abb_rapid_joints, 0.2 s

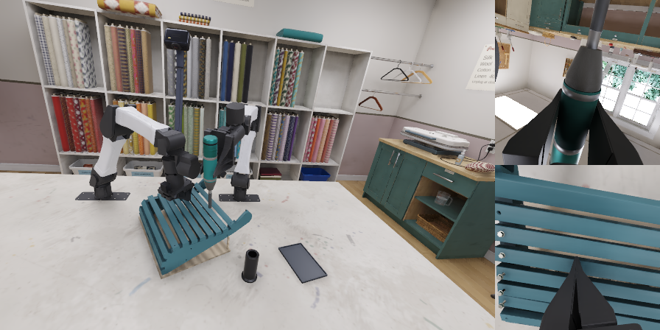R joints 54 29 73 76 81 98, 244 75 106, -12 11 -99, 69 72 0, 0. L joints 19 -22 116 9 80 -1, 423 143 296, 85 -48 -22, 49 87 -3, 37. Camera 990 135 556, -91 18 -37, 15 98 11
T_ROB_R: MoveAbsJ [54.2,29.1,73.4,76.2,80.7,98.0], vmax, fine, tool0;
T_ROB_R: g_MoveTo 0.0;
T_ROB_L: MoveAbsJ [19.1,-22.3,116.2,8.9,79.9,-0.7], vmax, fine, tool0;
T_ROB_L: g_MoveTo 37.2;

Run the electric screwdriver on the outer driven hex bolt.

T_ROB_L: g_MoveTo 27.2;
